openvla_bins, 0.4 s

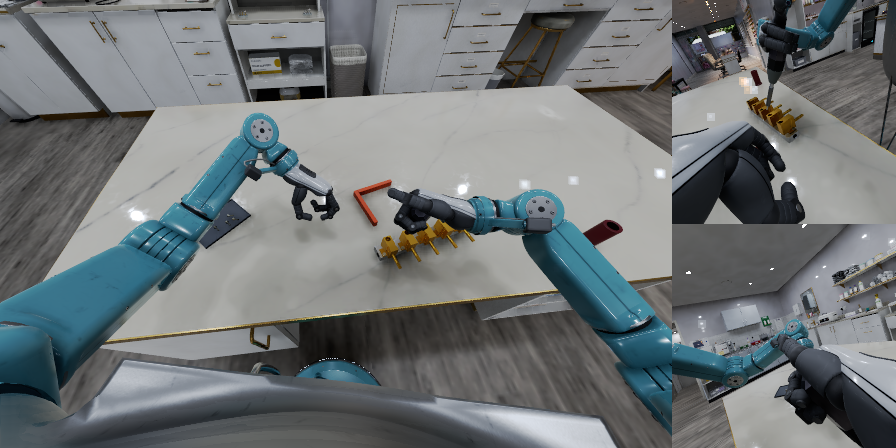R 94 22 383, -78 62 4, -60 -77 23, 0, tips 65 96 79, 22 32 67, 5 29 65. L -47 -8 539, 1 86 51, -100 4 -5, 8, tips 17 -31 106, 18 -64 108, 7 -43 74. Base. Camera 533, 0 -57 -82

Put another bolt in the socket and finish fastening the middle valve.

150 109 131 97 130 161 0 128 128 128 128 128 128 128 128 128 128 128 128 128 128 128 21 128 128 128 128 128 128 128 128 128 128 128 128
